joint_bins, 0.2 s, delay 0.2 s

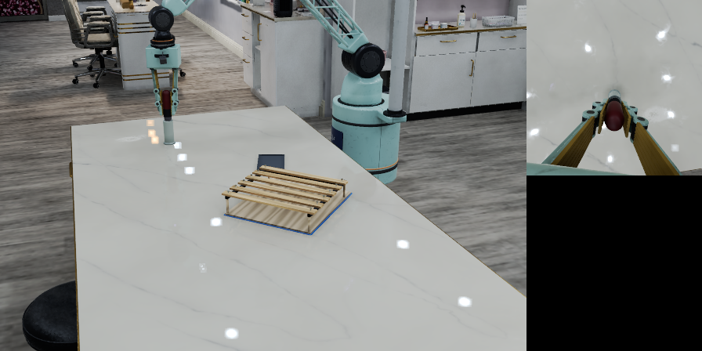R joints -1 38 94 0 48 -72, 845 10 141, 0 0 -100, 96 -30 0, 32. Torso joints 7. Base. Camera 1115 2313 786, -25 -89 -38, -96 28 -1

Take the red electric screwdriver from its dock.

128 125 125 128 135 128 21 128 128 128 128
